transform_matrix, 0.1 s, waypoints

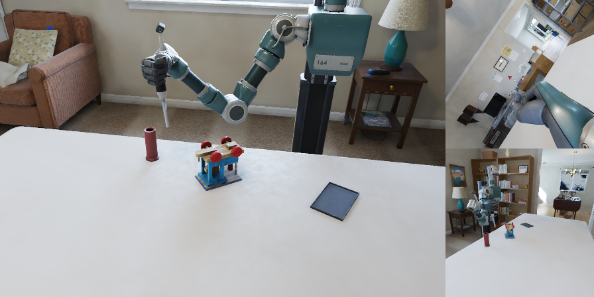R 476 -486 349, 67 73 10, 74 -68 0, 0, tips 36 66 101, 20 40 66, 5 38 67, -10 34 66, -23 33 66. Base. Camera 1398 -190 662, -85 -13 -51, -15 99 1
matrix: -0.062 0.736 0.674 0.476 -0.074 -0.677 0.732 -0.486 0.995 -0.004 0.096 0.349; gripper: 0.000; thumb: 0.036 0.066 0.101; index: 0.020 0.040 0.066; middle: 0.005 0.038 0.067; ring: -0.010 0.034 0.066; little: -0.023 0.033 0.066
base: 0.000 0.000 0.000

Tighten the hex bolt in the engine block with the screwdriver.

matrix: -0.086 0.786 0.612 0.475 -0.122 -0.618 0.776 -0.462 0.989 -0.008 0.148 0.352; thumb: 0.034 0.068 0.099; index: 0.020 0.044 0.053; middle: 0.006 0.043 0.053; ring: -0.010 0.040 0.046; little: -0.023 0.040 0.045
